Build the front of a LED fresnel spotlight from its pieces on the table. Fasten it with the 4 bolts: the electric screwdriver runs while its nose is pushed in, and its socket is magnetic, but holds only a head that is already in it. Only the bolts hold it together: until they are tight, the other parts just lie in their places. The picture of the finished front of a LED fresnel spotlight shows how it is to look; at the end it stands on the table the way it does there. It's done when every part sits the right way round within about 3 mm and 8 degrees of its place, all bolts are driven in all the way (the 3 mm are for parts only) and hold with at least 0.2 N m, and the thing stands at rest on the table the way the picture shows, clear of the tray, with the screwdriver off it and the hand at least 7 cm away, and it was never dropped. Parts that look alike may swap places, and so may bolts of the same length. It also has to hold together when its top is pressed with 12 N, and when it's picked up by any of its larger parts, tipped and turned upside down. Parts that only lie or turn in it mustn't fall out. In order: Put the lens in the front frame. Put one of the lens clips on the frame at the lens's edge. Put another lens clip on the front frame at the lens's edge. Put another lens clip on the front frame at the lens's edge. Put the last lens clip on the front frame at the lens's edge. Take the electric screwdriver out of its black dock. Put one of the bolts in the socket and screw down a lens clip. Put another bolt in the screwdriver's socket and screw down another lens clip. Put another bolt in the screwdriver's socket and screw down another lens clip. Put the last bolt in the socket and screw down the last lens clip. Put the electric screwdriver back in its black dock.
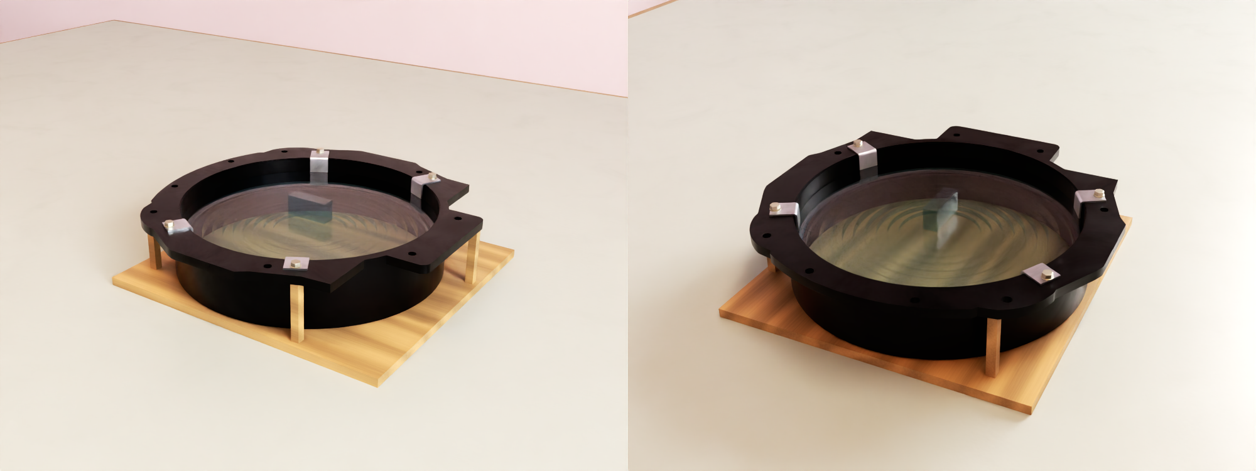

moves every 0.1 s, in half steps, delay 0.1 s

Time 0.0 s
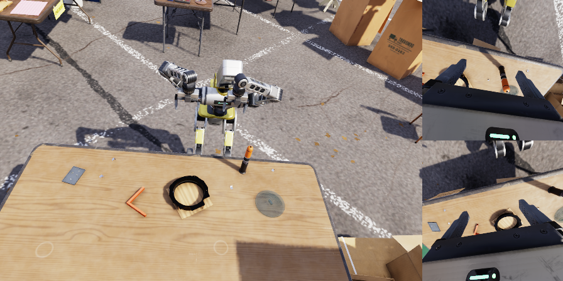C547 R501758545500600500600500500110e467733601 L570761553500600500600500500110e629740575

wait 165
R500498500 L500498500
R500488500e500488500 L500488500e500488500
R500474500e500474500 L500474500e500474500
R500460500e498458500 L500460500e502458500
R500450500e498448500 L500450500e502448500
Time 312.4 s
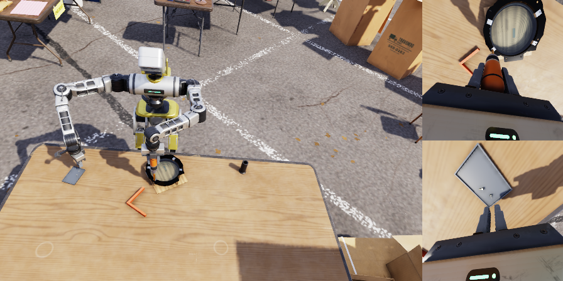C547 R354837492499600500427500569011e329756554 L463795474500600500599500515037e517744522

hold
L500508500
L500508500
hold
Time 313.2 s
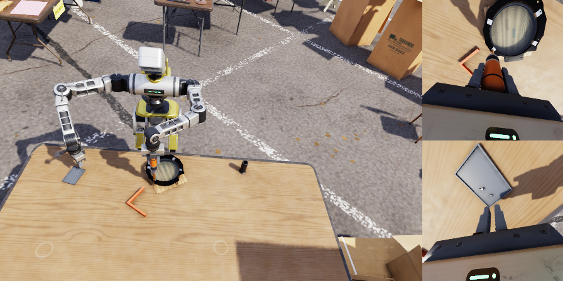C547 R354837492499600500427500569011e329756554 L463796474500600500599500515037e517744522

hold
hold
hold
hold
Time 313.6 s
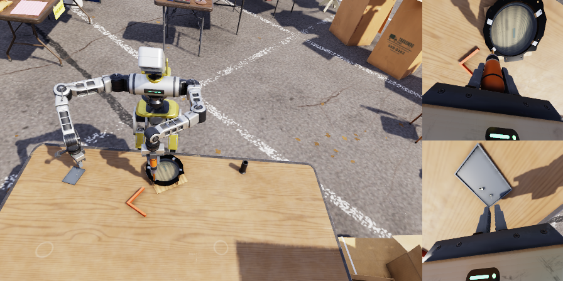C547 R354837492499600500427500569011e329756554 L463796474500600500599500515037e517744522

hold
hold
hold
hold
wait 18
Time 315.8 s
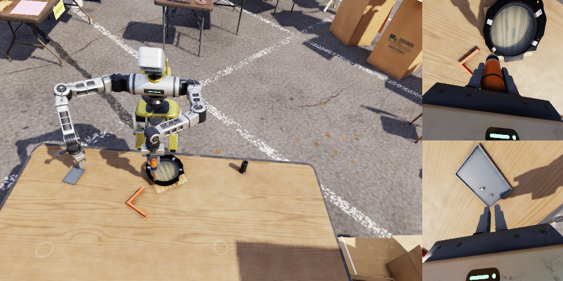C547 R354837492499600500427500569011e329756554 L463796474500600500599500515037e517744522

hold
hold
hold
hold
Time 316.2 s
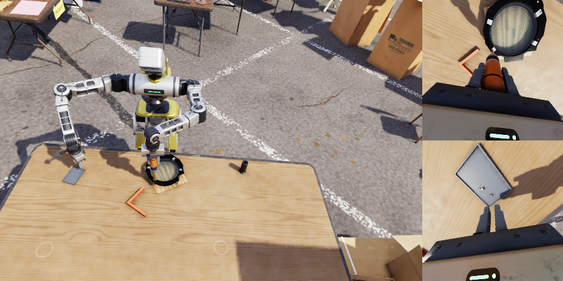C547 R354837492499600500427500569011e329756554 L463796474500600500599500515037e517744522

hold
hold
hold
hold
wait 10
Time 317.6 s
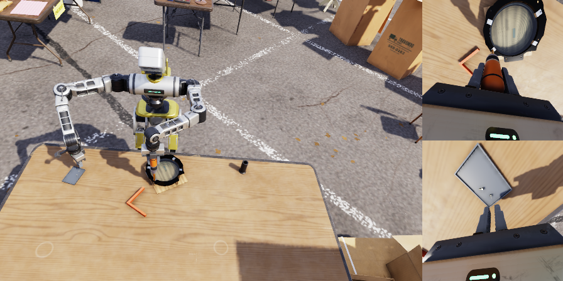C547 R354837492499600500427500569011e329756554 L463796474500600500599500515037e517744522

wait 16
R498504498 L500504500
R496512496 L500496500
R492522490500500498500 L500486500
R487532485 L500472500
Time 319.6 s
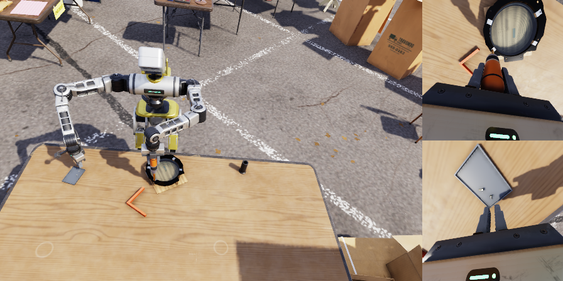C547 R353838491499600500427500569011e329756553 L463795474500600500599500515037e517744522

R487534483 L500460502
R488530490498500500500 L500466502
R494526494 L500482500
R498520498
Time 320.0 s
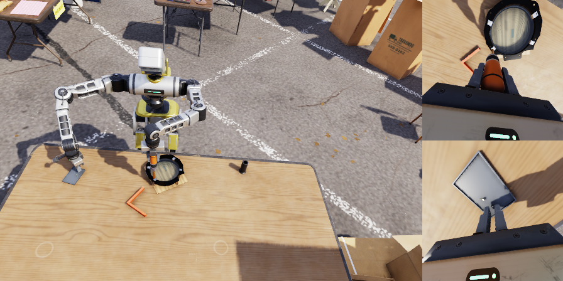C547 R351845488500600500427500569011e331758550 L463790474500600501599500515037e516741522

R500514500
R500506502
hold
hold
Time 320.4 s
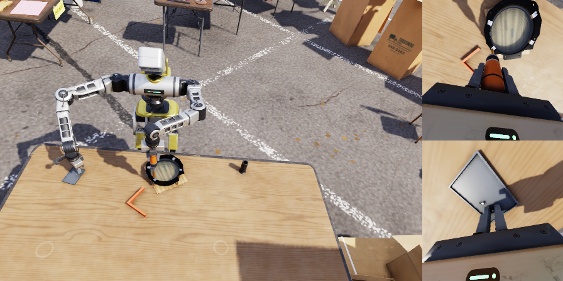C547 R350848488500600500427501569011e332760550 L463789474500600501599500515037e516741522

hold
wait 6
R500500500500500500497
hold
hold
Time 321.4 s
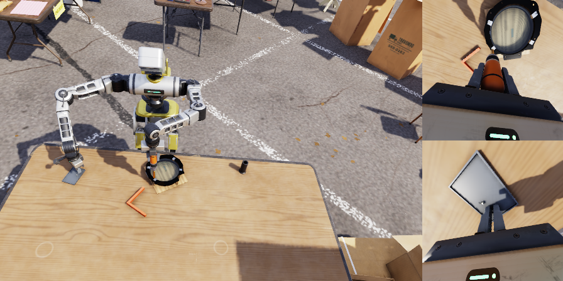C547 R350848488500600499427501569007e332760550 L463789474500600501599500515037e516741522

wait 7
R500492500
R498480500
R488480498
R476488493
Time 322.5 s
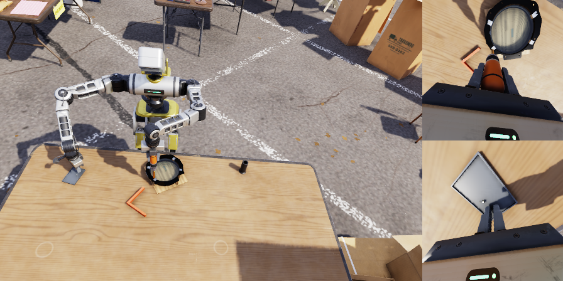C547 R350845488500600499427501569007e331759550 L463789474500600501599500515037e516741522

R478502493
R488512496
R496516500
R498514500500500500504
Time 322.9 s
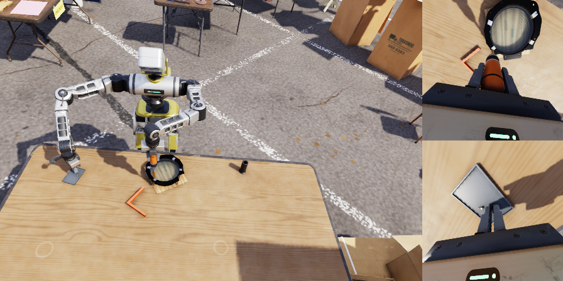C547 R346846487501600500427501569007e331759550 L463789474500600501599500515037e516741522

R498510500
hold
hold
hold
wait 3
